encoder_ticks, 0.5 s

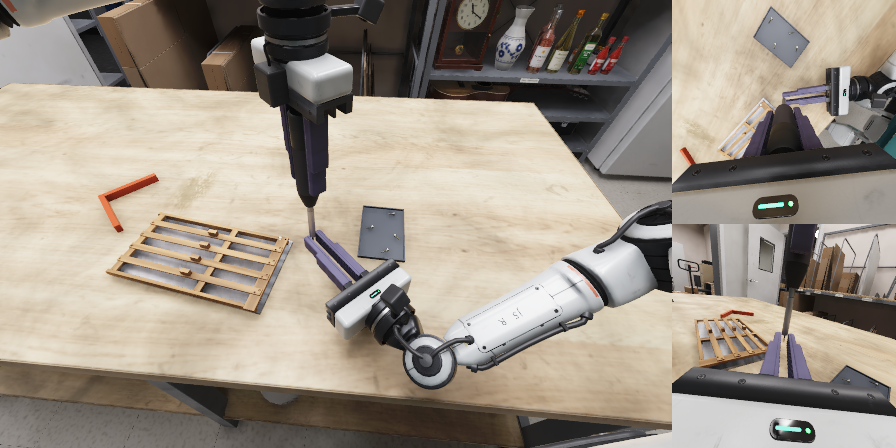R joints 67 37 -123 120 -51 -73 -63, 479 -32 87, 88 47 -4, 47 -88 0, 12. L joints 110 2 -96 67 111 -93 2, 488 -29 226, 0 0 -100, -88 -47 0, 36. Torso joints 291. Base. Camera 148 -13 499, 66 -11 -74, -16 -99 0
2812,2468,644,3414,1473,1219,1336,12,3305,2073,951,2814,3312,990,2075,36,291,0,0,2048

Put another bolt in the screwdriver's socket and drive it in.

2804,2474,637,3418,1460,1212,1337,12,3321,2069,948,2802,3327,983,2068,26,293,0,0,2048
